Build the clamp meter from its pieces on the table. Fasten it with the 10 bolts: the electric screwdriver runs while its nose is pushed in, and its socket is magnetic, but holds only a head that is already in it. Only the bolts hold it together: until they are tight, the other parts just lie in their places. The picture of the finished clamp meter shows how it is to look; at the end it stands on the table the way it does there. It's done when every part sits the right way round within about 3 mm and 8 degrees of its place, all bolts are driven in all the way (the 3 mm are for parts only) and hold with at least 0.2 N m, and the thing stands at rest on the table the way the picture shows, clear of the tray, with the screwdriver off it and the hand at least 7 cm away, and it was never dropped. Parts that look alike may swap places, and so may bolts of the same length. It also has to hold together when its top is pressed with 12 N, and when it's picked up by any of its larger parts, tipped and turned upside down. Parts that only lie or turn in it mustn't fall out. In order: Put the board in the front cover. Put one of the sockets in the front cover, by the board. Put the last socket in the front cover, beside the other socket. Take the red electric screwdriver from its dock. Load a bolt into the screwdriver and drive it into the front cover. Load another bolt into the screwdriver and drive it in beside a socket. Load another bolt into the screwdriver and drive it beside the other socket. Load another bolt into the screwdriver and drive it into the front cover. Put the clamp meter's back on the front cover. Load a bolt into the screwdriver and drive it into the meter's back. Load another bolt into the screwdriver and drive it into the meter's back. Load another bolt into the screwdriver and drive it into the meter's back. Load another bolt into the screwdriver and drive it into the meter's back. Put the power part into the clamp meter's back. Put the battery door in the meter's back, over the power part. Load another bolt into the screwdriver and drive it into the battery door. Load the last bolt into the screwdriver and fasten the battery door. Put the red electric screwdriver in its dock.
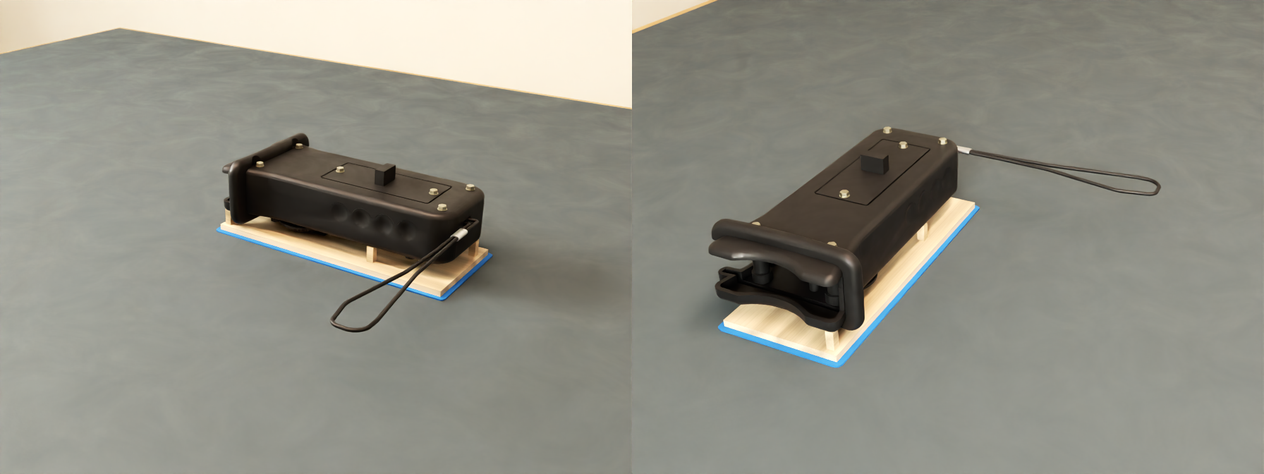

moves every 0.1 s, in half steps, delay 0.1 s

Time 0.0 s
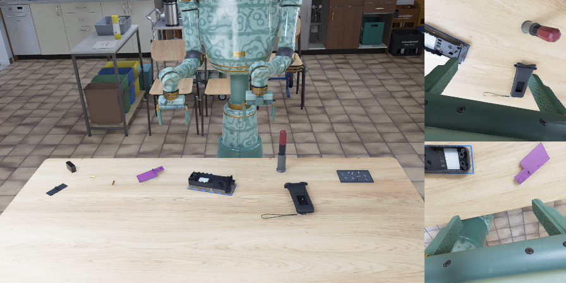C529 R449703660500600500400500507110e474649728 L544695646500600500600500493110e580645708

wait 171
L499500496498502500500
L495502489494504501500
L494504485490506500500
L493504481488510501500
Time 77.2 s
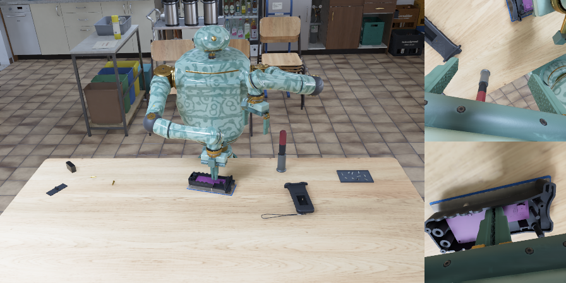C529 R493761633499600499595501470003e426699659 L539700635500600500437500578110e604663662

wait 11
R500500502500500500515
R500500502500500500509
hold
hold
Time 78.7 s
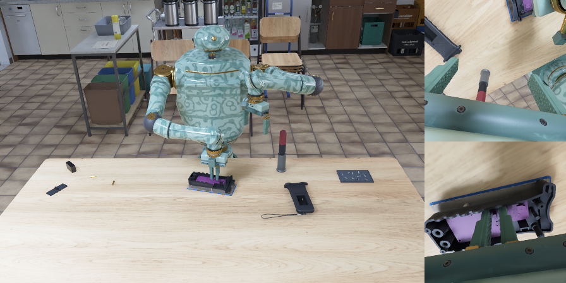C529 R493761633499600499595501470012e426700659 L539700635500600500437500578110e604663662

R500498500
R500492500
R500482500
R498466499
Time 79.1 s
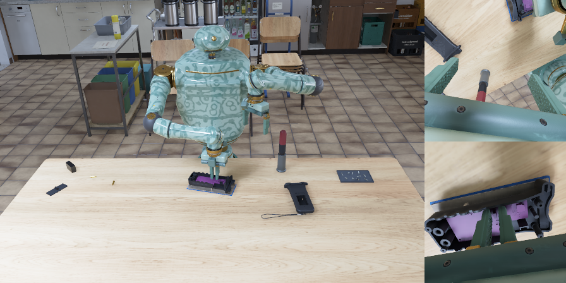C529 R493760633499600499595501470012e426699658 L539700635500600500437500578110e604663662

R489452499
R472448503
R450452504
R425460506
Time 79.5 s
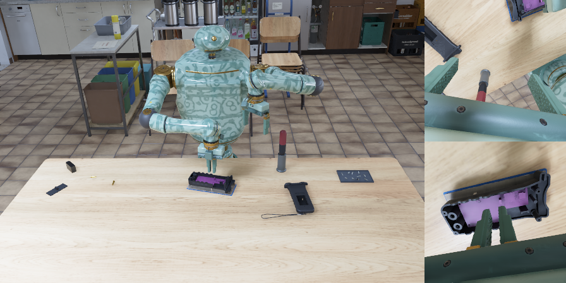C529 R489750633499600498595501470012e422694657 L539700635500600500437500578110e604663662

R411468507
R402472505
R399474506502500500500
R397476509
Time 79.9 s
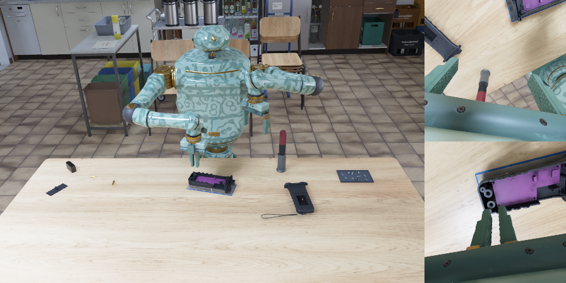C529 R466742635499600498595500470012e399687663 L539700635500600500437500578110e604663662

R398478511
R394480512
R391482510
R393486508502500500500
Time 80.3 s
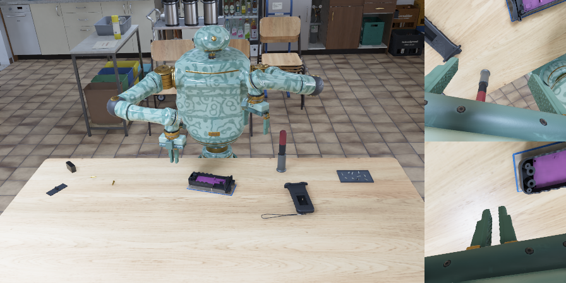C529 R443738637499600499595500470012e381682676 L539700635500600500437500578110e604663662

R393486508
R393486508
R393486508
R395488509
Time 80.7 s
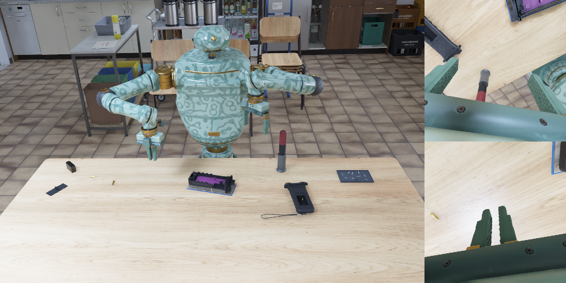C529 R419735639500600499595500470012e368678691 L539700635500600500437500578110e604663662

R396490511
R396494513
R396500513500500500500
R398506511
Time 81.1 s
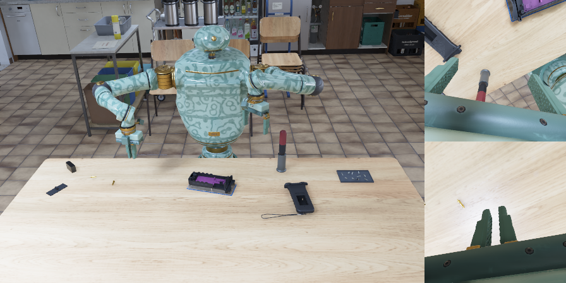C529 R398734641500600499595500470012e362676703 L539700635500600500437500578110e604663662

R401506510
R409502508
R430498507
R458498504
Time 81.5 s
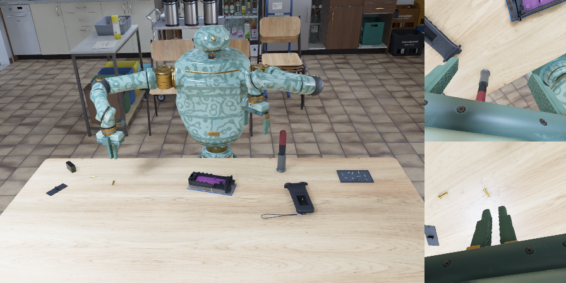C529 R378735644501600499595499470012e359675713 L539700635500600500437500578110e604663662

R482498500
R494498499
hold
R500500502502500500500
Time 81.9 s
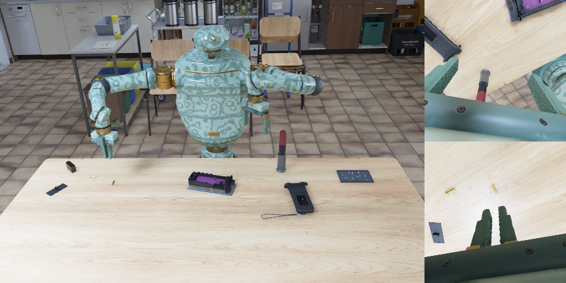C529 R374735644500600499595499470012e358675715 L539700635500600500437500578110e604663662

hold
R502498500500500500500
hold
R500498502
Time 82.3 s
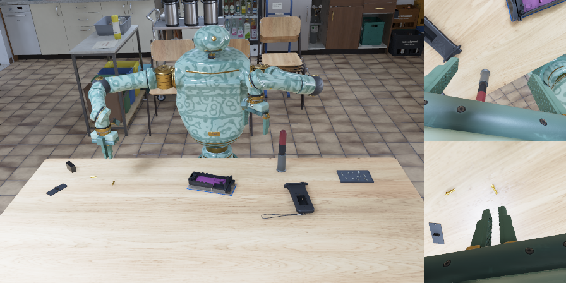C529 R374734644501600500595499470012e358675715 L539700635500600500437500578110e604663662

hold
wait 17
R500502500500504500500
R500504500500512500500
R502506500500528500500
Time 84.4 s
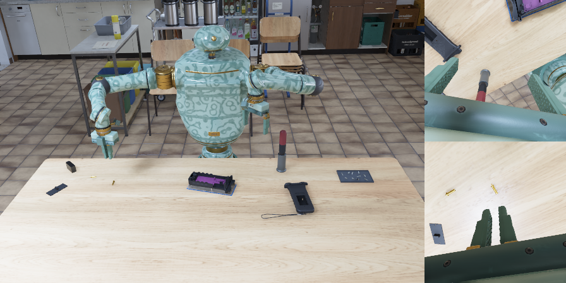C529 R374735644501600500595499468012e358675715 L539700635500600500437500578110e604663662

R500512498500546500500
R498518499500566500500
R498522500500580500500
R500524500500586500500
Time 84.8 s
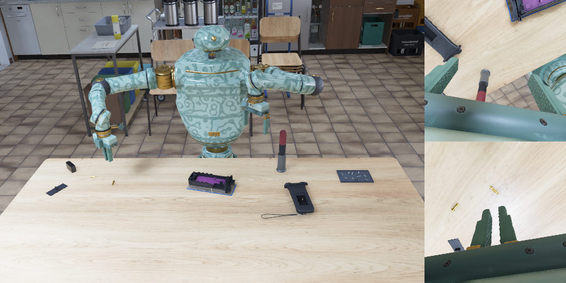C529 R374738643501600500574499433012e359676714 L539700635500600500437500578110e604663662

R500524498498588500500
R498524500500586502500
R498524500500586500500
R498524499500586500500
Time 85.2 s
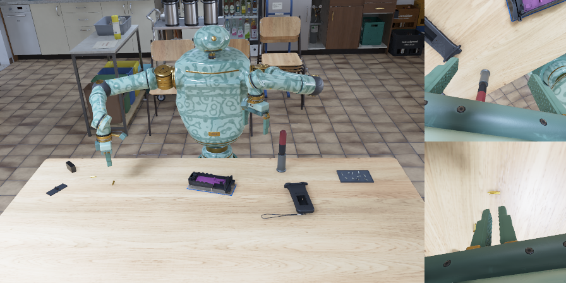C529 R373745643500600500508500400012e359679714 L539700635500600500437500578110e604663662

R498522499500586500500
R500522498500586500500
R502524500500586500500e502504493
R501524498500586500500
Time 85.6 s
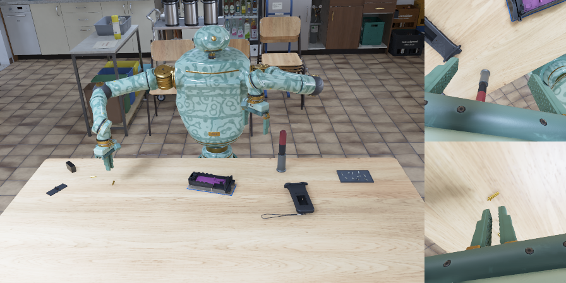C529 R373750643500600500445500417012e359681712 L539700635500600500437500578110e604663662

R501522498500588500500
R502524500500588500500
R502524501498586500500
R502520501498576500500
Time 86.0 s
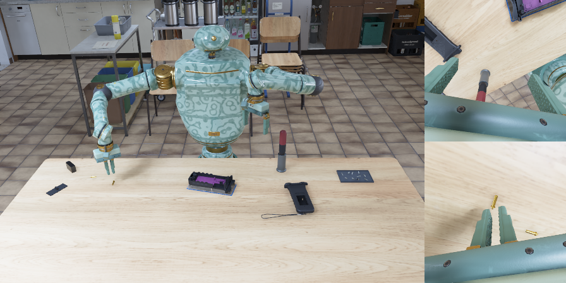C529 R373756642500600499405500469012e360683712 L539700635500600500437500578110e604663662

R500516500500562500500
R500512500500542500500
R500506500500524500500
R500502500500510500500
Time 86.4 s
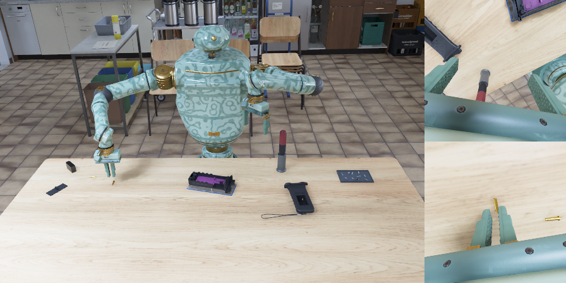C529 R373758642500600500400500502012e360685711 L539700635500600500437500578110e604663662

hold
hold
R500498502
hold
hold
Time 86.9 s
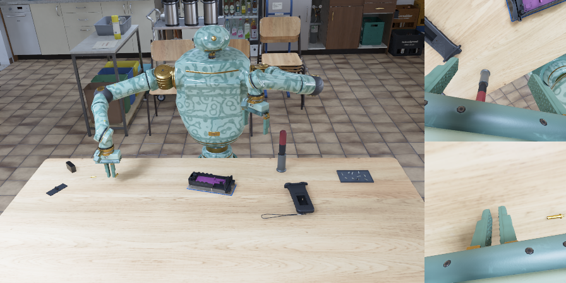C529 R373759642500600500400500504012e360685711 L539700635500600500437500578110e604663662

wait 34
R501498506500502500500
R503498512500504500500e499516515
R501498520500508500500e500536527
R499500531500512500500e501544537
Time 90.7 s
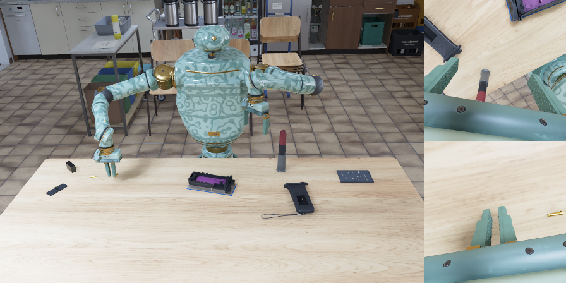C529 R374758645500600500400500508012e360689714 L539700635500600500437500578110e604663662

R500500535500514500500e502544541
R501500539500516500500e507548546
R499500548500520500500e511554553
R498502550500520500500e513550552
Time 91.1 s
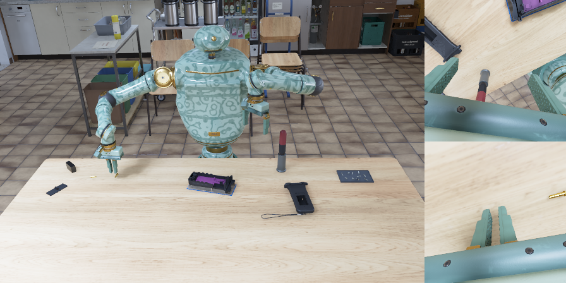C529 R374758653500600499402500520012e362699725 L539700635500600500437500578110e604663662

R498502535500514500500e511532534
R500500518502508500500
hold
hold
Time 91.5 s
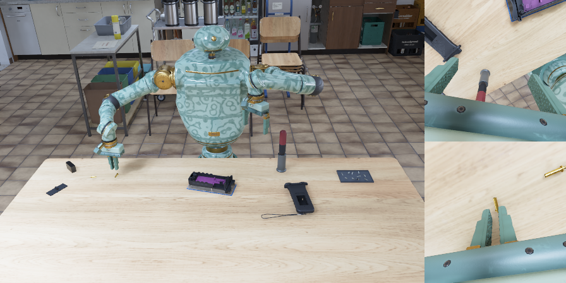C529 R374759659500600500404500527012e363703730 L539700635500600500437500578110e604663662

hold
hold
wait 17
R498502500
R498508500
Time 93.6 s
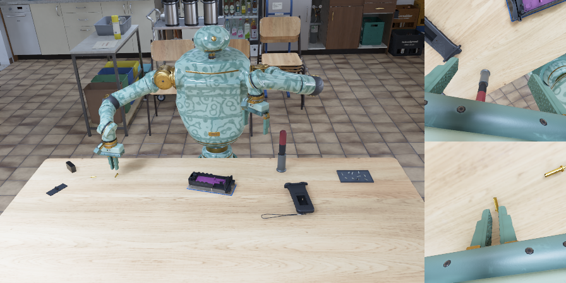C529 R374759658500600500404500527012e363703730 L539700635500600500437500578110e604663662

R500518500500502502500
R500532500
R500540500498502500500e516532504
R500536500
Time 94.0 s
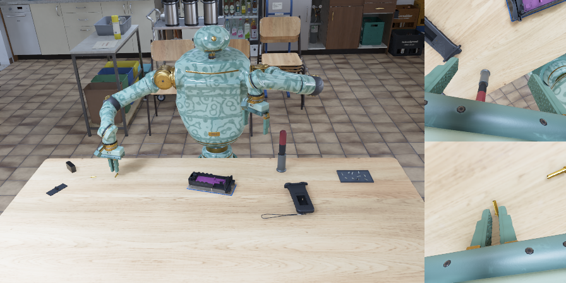C529 R373764658499600500404499528012e365708730 L539700635500600500437500578110e604663662

R502524500
R502512501
R500506502
hold
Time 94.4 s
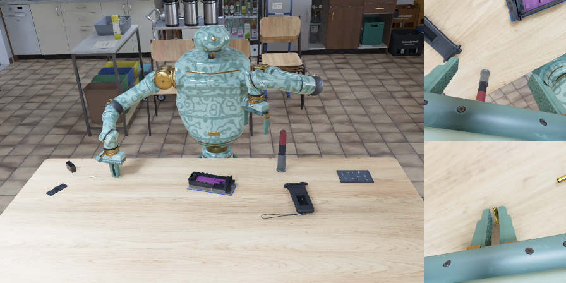C529 R374769658499600500404500528012e366710730 L539700635500600500437500578110e604663662

hold
R500498500500500500488
hold
hold
